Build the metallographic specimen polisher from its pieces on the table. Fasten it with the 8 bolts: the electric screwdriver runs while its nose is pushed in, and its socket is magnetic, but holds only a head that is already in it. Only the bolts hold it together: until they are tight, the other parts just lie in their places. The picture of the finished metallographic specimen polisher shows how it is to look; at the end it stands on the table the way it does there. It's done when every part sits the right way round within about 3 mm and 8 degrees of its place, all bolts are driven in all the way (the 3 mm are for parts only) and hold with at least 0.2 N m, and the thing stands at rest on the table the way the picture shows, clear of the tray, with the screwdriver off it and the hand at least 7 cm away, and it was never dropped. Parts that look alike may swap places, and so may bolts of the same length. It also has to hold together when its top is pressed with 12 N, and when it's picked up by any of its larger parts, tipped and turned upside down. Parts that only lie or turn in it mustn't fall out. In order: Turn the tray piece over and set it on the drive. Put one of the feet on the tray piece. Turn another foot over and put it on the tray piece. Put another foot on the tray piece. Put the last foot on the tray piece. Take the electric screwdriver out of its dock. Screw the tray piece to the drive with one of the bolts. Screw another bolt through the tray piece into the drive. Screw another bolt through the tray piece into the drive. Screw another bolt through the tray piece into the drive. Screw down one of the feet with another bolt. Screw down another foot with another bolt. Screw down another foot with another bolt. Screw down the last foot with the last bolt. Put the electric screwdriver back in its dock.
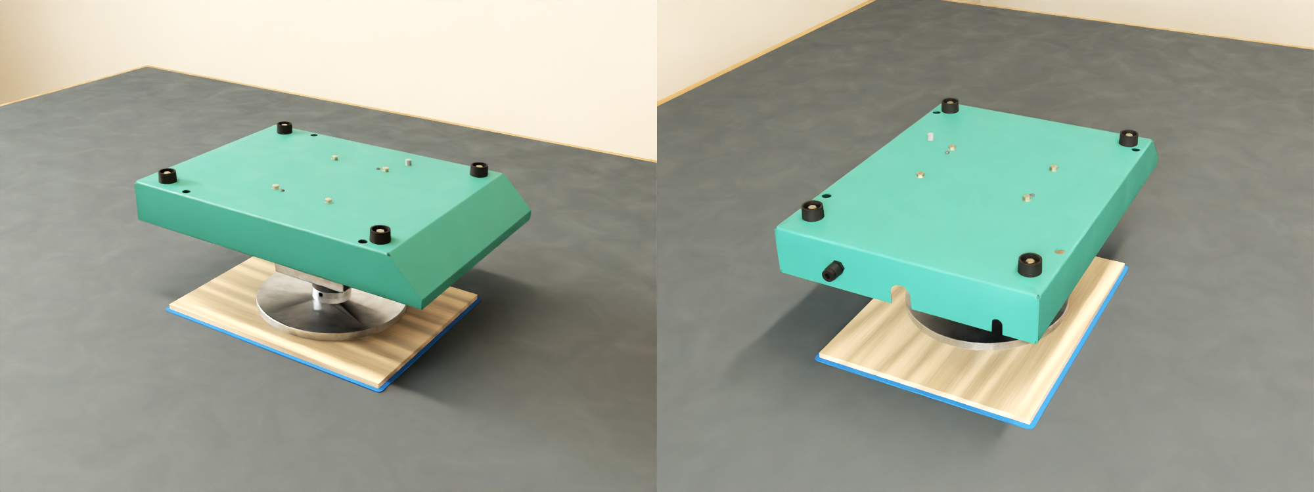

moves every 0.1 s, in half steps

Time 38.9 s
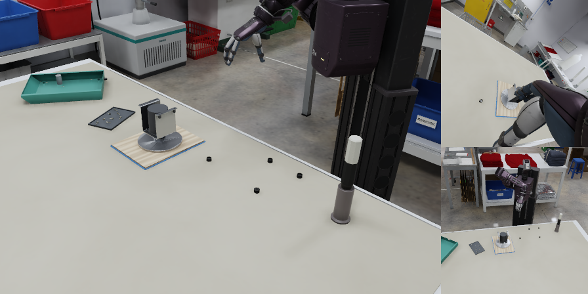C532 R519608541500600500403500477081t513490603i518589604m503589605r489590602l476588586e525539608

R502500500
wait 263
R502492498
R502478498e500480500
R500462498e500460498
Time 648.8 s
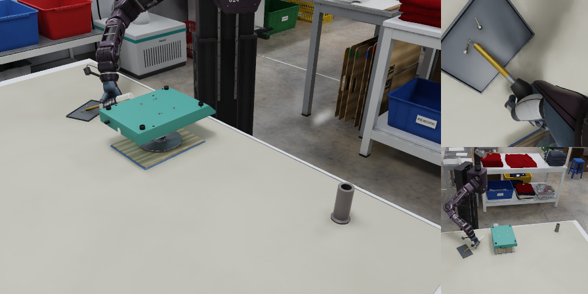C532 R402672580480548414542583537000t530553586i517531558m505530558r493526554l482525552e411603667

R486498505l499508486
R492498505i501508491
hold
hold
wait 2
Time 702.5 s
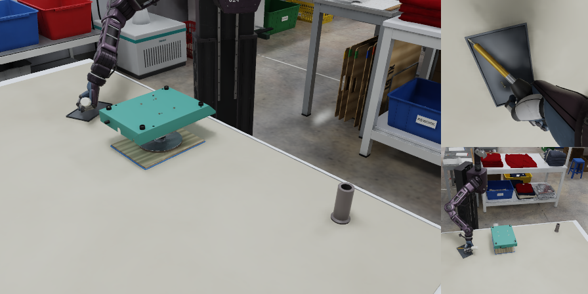C532 R373670589412538470544588482000t529553586i516531558m504530558r492526554l482525552e409600661

hold
hold
Re532554523
Ri502507490
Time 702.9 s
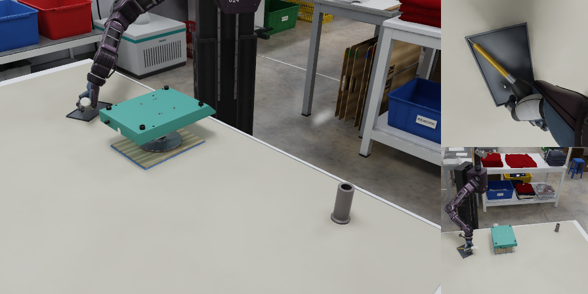C532 R373670589413538470544588482000t529553586i517531558m504530558r492526554l482525552e411604663

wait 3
Rm500510490
hold
Ri501508491
hold
Rr499511490
Rm501510491
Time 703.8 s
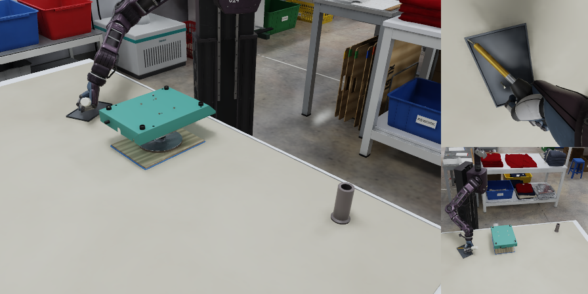C532 R374670589412538470544588482000t530553586i517531558m505530558r492526554l482525552e413607664

hold
Ri500508491
R502500504500496498500
R510500501501488490500
R516502499503482484500m500510491
R518504500504476480500
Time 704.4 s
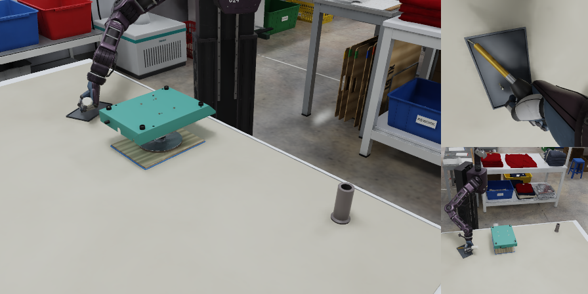C532 R375671589416542466549586485000t529554586i516531558m505530558r492526554l482525552e411604664

R518506502506476479500m499510491
R514506501506480479500
R510506499506484479500
R508504501506488479500
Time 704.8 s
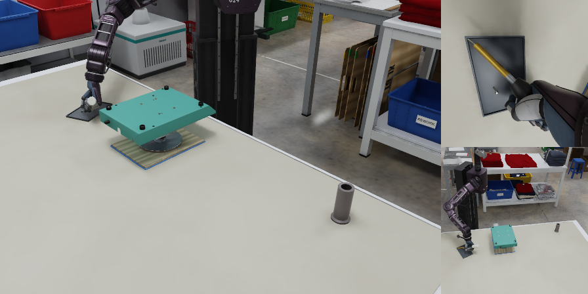C532 R378672588428555457562578496000t529554586i516531558m504530558r492526554l482525552e407598662

R506504503506488477500i501507490
R506502501506488477500
R508502501504488480500
R508502503504488480500
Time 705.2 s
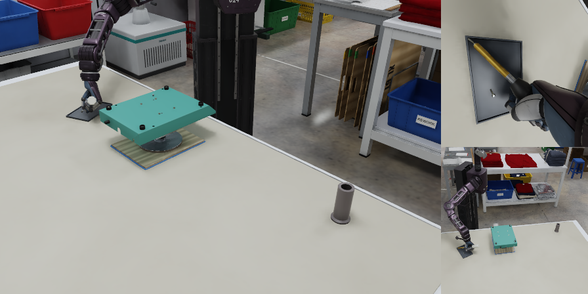C532 R380674588441567455573568505000t529554586i516531558m504530558r492526554l482525552e406595659

R509502505504488478500
R508500503504486478500
R508500501504486480500i502508491
R508502503504488480500
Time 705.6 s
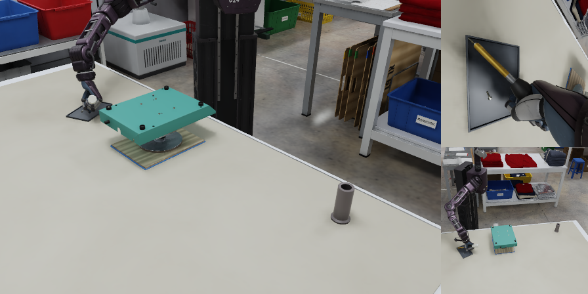C532 R382675588456576453582556513000t529554586i516531558m504530558r492526554l482525552e406596656

R507502505504488480500
R505502506503492486500
R502500504
hold
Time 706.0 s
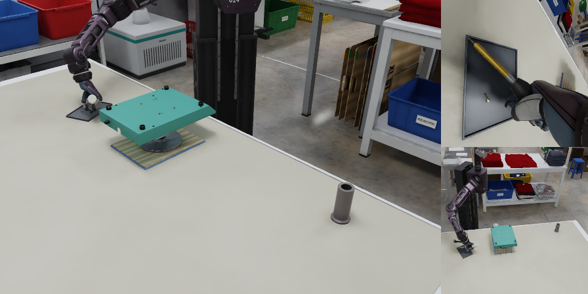C532 R384675588467582453587546519000t529553586i517531558m504530558r492526554l482525552e407597653

hold
Ri501508490m500509490
hold
hold
hold
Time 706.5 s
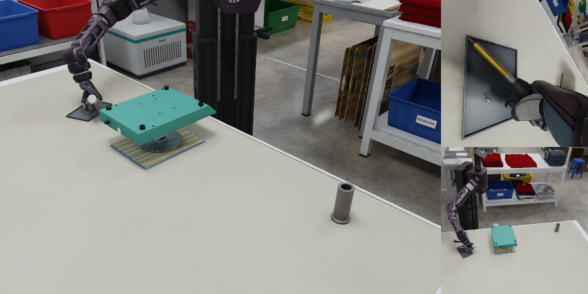C532 R384675588468582453587545519000t529553586i517531558m505530558r492526554l482525552e407597653

hold
hold
Rm500510491
Ri500508491
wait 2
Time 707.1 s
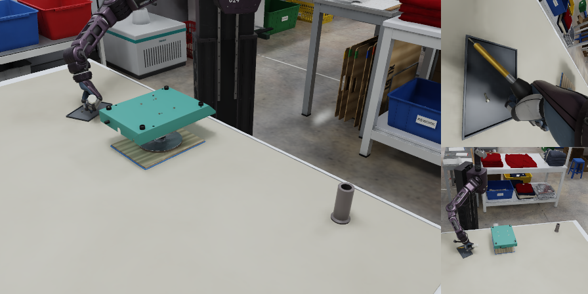C532 R384675588468582453587545519000t529554586i516531558m505530558r492526554l482525552e407597653

hold
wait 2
R504498502497496506500i501508490
R508496501493496515500
R506496503492496519500
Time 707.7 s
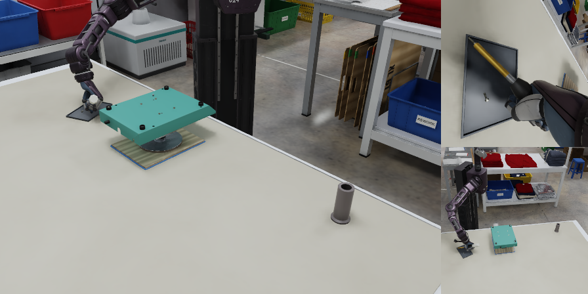C532 R384675588465581452585548520000t529554586i516531558m505530558r492526554l482525552e406596655

R507496505492496521500
R502496504492500521500
R500496500492506519500i502508491
R496496500492508519500
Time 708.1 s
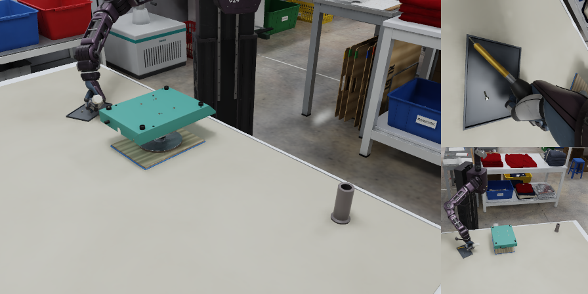C532 R384674588452571449576563516000t529554586i517531558m505530558r493526554l482525552e406594659

R494494503492508521500
R494494503492510521500
R496494500492510519500e512522519
R496494502492508519500
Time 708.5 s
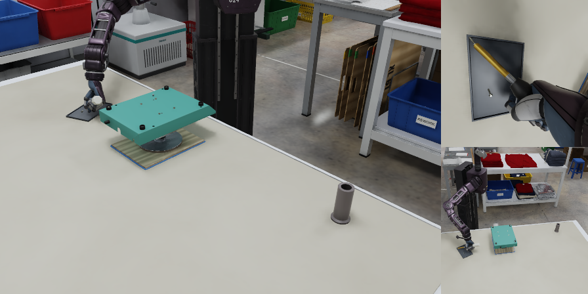C532 R382673588438560450567574507000t529553586i517531558m505530558r493526554l482525552e406595662

R496492504490508519500
R496492502490510521500
R498492500492510519500i501507490
R498492502492510519500r498510490
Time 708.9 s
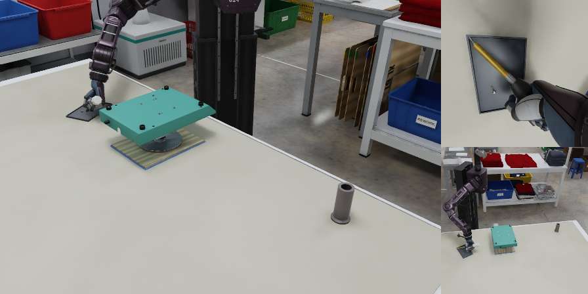C532 R380671588427547451555583497000t529553586i517531558m505530558r493526554l482525552e410601666

R496492504490510519500
R498494504493506513500
Ri500508490
hold
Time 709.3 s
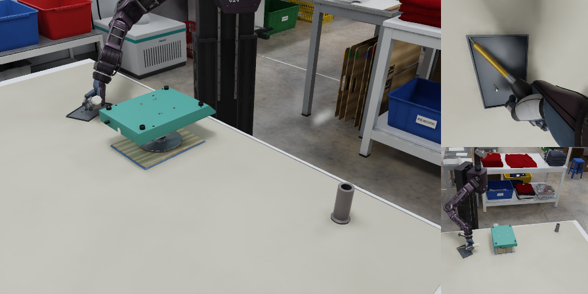C532 R380670589421538453547588491000t529553586i517531558m505530558r492526554l482525552e413606669

R500500502500500500500
hold
hold
hold
hold
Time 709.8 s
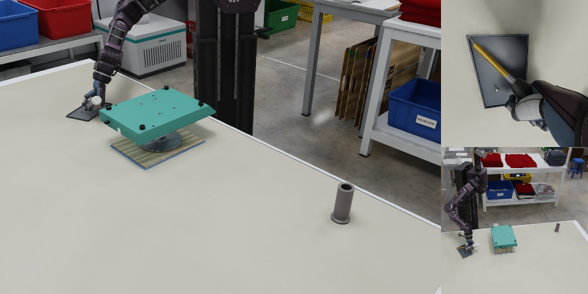C532 R379670588420538453547588491000t529553586i516531558m505530558r492526554l482525552e413606669

Ri501508491
Rr499511490
hold
hold
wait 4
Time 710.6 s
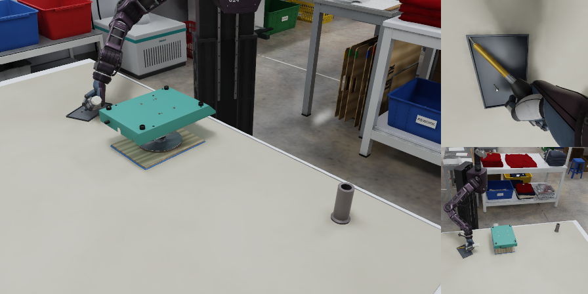C532 R379670588420538453547588491000t529553586i516531558m505530558r492526554l482525552e413606669

Rr499511490
R500500502502502496500i502508490
R494502499505506489500
R486504497507512483500
R482506500506514479500
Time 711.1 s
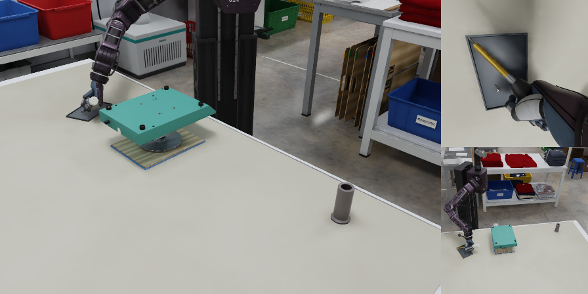C532 R378671588421542456551586491000t529553586i517531558m505530558r492526554l482525552e412605666

R486506503506510477500
R496504500506500477500
R504504500506492477500i501508491
R506502503504490478500
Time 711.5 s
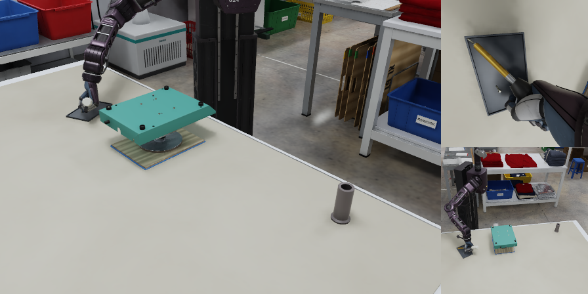C532 R376673588428558462565576494000t530553586i517531558m505530558r492526554l482525552e409601662

R508502503502490480500
R508502501502488480500
R508502499504488478500m499510491
R508502501504488478500
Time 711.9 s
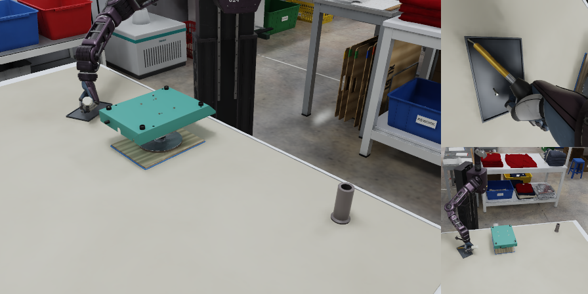C532 R378674588440569459576566500000t530553586i517531558m505530558r492526554l482525552e408599659

R508500503502488478500i500508490
R508500501502488478500
R510500499502488480500
R510500501504488480500
